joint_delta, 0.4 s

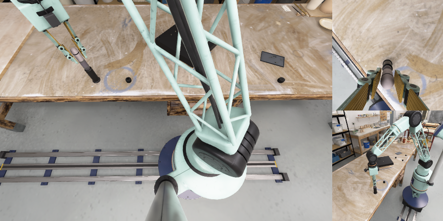R joints -28 30 102 0 47 9, 687 348 191, 1 0 -100, 33 -94 0, 38. Torso joints 6. Base. Head -26 65. Camera 34 183 653, 38 -19 -91, -44 -90 0

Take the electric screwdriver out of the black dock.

R500499499500502500462
